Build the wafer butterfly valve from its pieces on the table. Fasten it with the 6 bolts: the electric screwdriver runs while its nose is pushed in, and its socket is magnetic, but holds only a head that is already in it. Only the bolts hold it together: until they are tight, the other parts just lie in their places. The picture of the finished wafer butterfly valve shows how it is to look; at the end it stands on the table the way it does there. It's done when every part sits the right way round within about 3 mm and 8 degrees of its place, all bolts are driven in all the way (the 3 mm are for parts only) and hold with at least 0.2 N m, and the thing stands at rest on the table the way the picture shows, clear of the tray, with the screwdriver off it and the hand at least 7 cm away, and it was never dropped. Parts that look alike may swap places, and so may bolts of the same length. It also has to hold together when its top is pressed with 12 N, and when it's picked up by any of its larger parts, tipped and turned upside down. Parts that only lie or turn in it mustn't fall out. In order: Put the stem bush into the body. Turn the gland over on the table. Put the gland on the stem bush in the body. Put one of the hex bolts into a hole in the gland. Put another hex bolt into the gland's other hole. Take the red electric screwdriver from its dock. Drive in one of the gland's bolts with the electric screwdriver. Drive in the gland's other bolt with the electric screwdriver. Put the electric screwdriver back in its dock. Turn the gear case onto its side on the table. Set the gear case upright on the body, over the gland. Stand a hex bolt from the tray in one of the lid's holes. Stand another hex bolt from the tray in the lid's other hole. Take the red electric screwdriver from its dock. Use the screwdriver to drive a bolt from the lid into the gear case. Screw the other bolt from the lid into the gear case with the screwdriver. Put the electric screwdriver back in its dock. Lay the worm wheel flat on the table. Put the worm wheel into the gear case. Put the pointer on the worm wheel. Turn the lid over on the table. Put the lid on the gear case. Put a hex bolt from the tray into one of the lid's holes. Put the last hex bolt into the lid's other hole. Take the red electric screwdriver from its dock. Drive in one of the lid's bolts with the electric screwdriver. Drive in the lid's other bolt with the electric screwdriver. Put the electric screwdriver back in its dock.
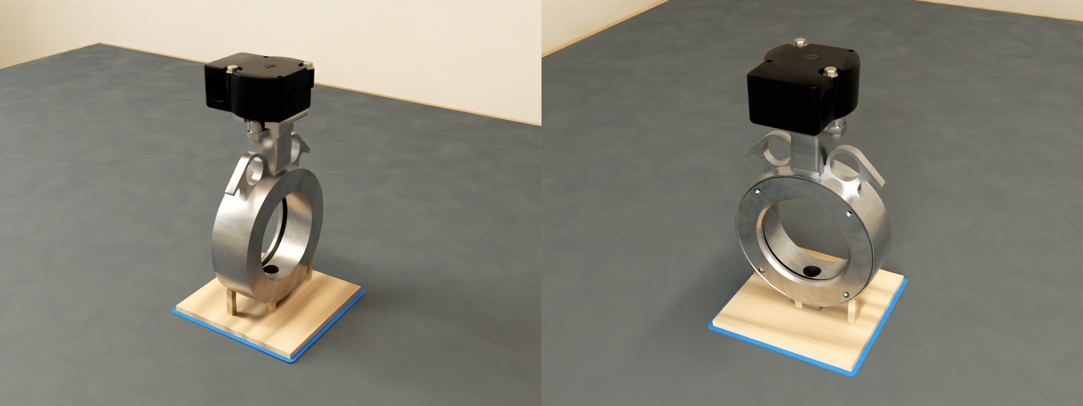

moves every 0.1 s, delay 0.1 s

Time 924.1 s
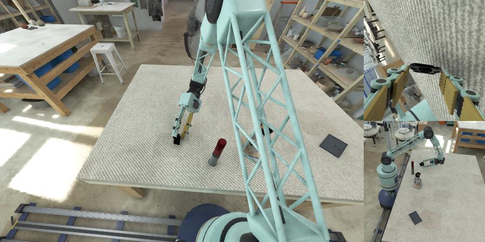C550 R494656357467550420562575522060e530510368 E512550

R501498501508493514500
R501498501508493514500
R500498501509493514500
R500498501509493514500
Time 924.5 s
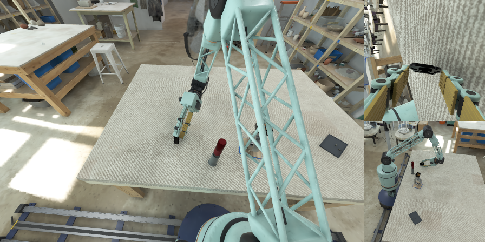C550 R494655358464552423541583537061e532508367 E512550

R500498501509493514500
R499498502509493514500
R499498502509493513500
R499499502509493513500
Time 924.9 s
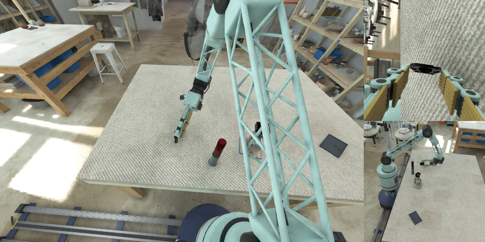C550 R494654358460554426517583552060e534505365 E512550

R498499502509492513500
R498499503510492513500
R498500503510493513500
R498501503510493513500
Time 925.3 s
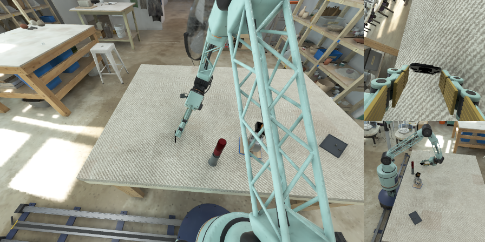C550 R493654359458557429494576564061e535502363 E512550

R498501503510492513500
R498500503510492512500
R498500503510492512500
R498500503511492512500
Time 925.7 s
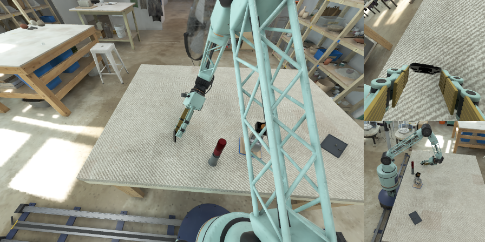C550 R492654361455558433471562573061e536501362 E512550

R498500504511492512500
R498500504511492511500
R497501504511492511500
R497501503511492511500
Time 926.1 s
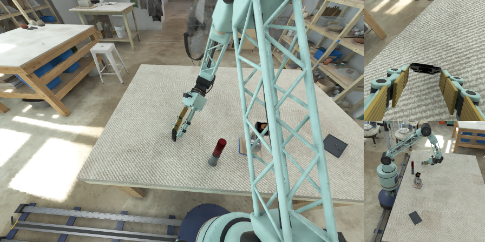C550 R491655362452561436452543577060e537499361 E512550

R497501503511492511500
R497501503511492511500
R497501503511491511500
R497502504510492510500
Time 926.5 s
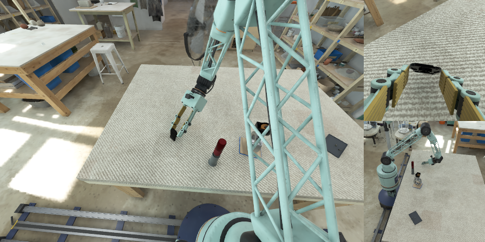C550 R490655363450562440438523575060e537497360 E512550

R497504504509493508500
R497505503507495506500
R497506502
R498506502
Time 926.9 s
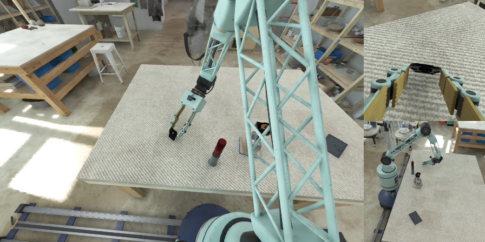C550 R488657365448564443427501568061e537497360 E512550

R499505501500500500500
R500503500
R500503500
hold
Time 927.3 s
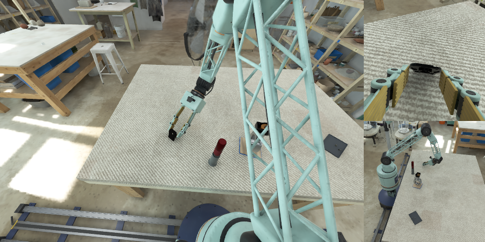C550 R488659365448564443426501568061e537499361 E512550

R500501500
R500501500
R500502500
hold
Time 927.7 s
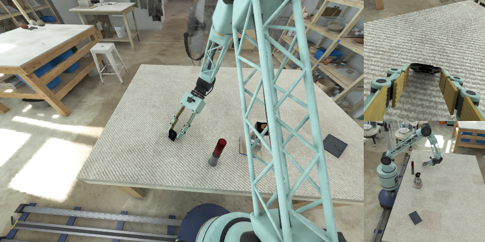C550 R488660365448564443427501568061e537500361 E512550

hold
hold
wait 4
R500501500500500500505
R501501501
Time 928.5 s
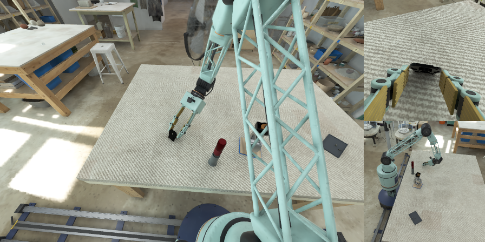C550 R488660365448564443427501568061e537500362 E512550

R502502502
R502503503
R502503503
R502503502
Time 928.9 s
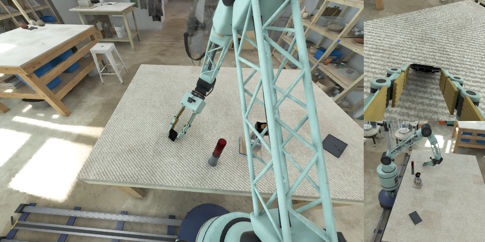C550 R489661366448563443427501568061e537501362 E512550

R502502502
R502503502
R502503502
R502503502501500499500
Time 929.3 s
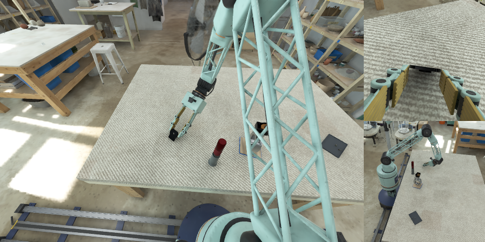C550 R489661367448564443427500568061e538502363 E512550

R502502501502500498500
R501502501504500496500
R501501502507500493500
R501500502509500491500
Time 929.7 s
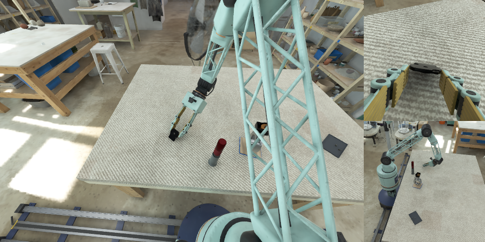C550 R490662368449566445427500568061e538501362 E512550

R501500501510499491500
R501500501510500491500
R500500501509500491500
R500500501509499491500
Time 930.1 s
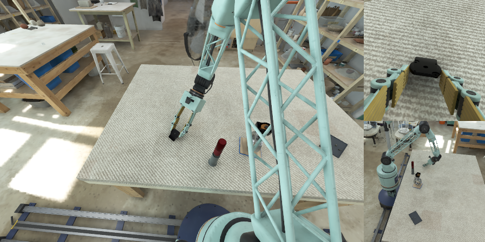C550 R491662369457578454427500568061e534491354 E512550

R500501501509499491500
R500501500509500491500
R500501500509500491500
R500501500508500492500
